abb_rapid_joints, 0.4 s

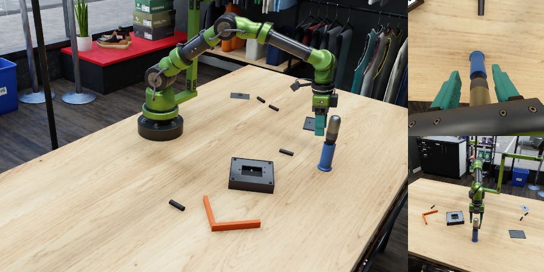R joints -14 43 4 64 -25 77 -20, 543 162 142, 13 4 -99, -28 96 0, 54. Camera 931 -1023 732, -51 72 -48, 80 60 5
MoveAbsJ [-14.2,43.3,4.4,64.0,-25.2,76.9,-19.5], vmax, fine, tool0;
g_MoveTo 54.3;

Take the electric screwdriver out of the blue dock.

MoveAbsJ [-14.8,51.6,3.9,51.9,-26.6,81.5,-21.7], vmax, fine, tool0;
